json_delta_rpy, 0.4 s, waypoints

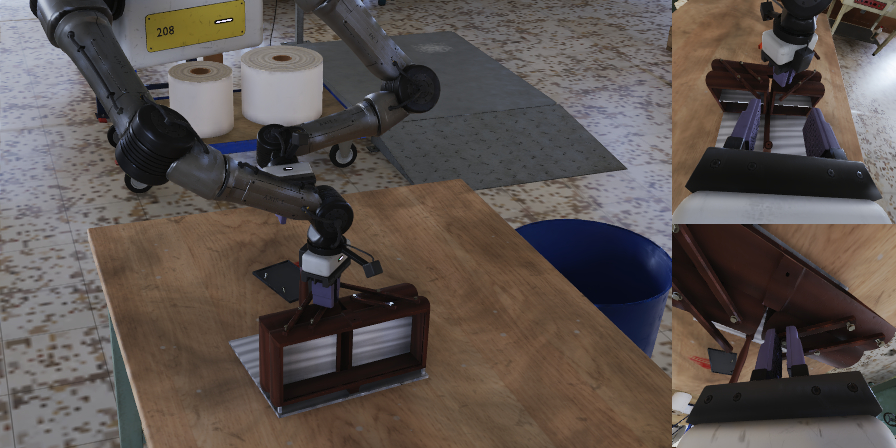R 468 37 181, 0 0 -100, 48 -88 0, 10. L 309 84 274, 90 -26 -36, -27 -96 0, 54. Base. Camera 1778 -906 1174, -71 52 -46, 58 81 2

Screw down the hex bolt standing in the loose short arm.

{"right": {"position": {"x": -0.4, "y": 0.4, "z": 0.6}, "rotation": {"roll": -0.1, "pitch": -0.2, "yaw": 36.5}, "grip": 0.00}, "left": {"position": {"x": -0.1, "y": 0.2, "z": 0.0}}, "base": {"forward": 0.1, "left": 0.2, "turn_left": 0.0}}
